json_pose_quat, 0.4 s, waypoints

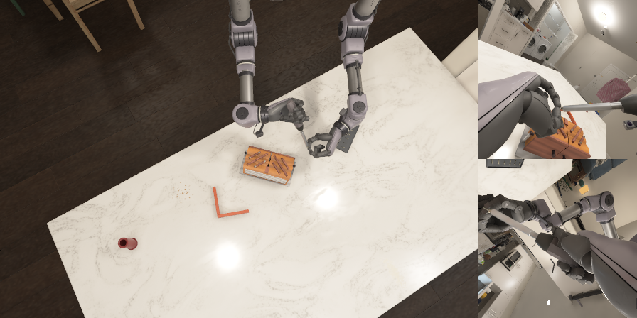R 396 19 361, 61 71 35, -72 68 -13, 0, tips 63 97 78, 20 33 77, 5 29 63, -10 28 60, -27 40 71. L 433 42 200, 8 -97 -23, -100 -8 -2, 0, tips 16 -41 108, 21 -52 109, 5 -44 68, -12 -42 60, -27 -39 54. Base. Camera 820 -215 1358, -29 0 -96, 2 100 0
{"right": {"position": [0.396, 0.019, 0.361], "rotation": [0.769, -0.273, 0.500, 0.291], "gripper": 0.000, "thumb": [0.063, 0.097, 0.078], "index": [0.020, 0.033, 0.077], "middle": [0.005, 0.029, 0.063], "ring": [-0.010, 0.028, 0.060], "little": [-0.027, 0.040, 0.071]}, "left": {"position": [0.433, 0.042, 0.200], "rotation": [0.416, 0.571, -0.537, 0.460], "gripper": 0.000, "thumb": [0.016, -0.041, 0.108], "index": [0.021, -0.052, 0.109], "middle": [0.005, -0.044, 0.068], "ring": [-0.012, -0.042, 0.060], "little": [-0.027, -0.039, 0.054]}, "base": [0.000, 0.000, 0.000]}

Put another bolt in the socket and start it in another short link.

{"right": {"rotation": [0.768, -0.274, 0.501, 0.291], "thumb": [0.065, 0.095, 0.080], "index": [0.020, 0.033, 0.072], "middle": [0.005, 0.031, 0.059], "ring": [-0.010, 0.030, 0.057], "little": [-0.028, 0.040, 0.070]}, "left": {"position": [0.432, 0.041, 0.202], "rotation": [0.415, 0.570, -0.531, 0.470], "thumb": [0.016, -0.043, 0.107], "index": [0.021, -0.048, 0.106]}}
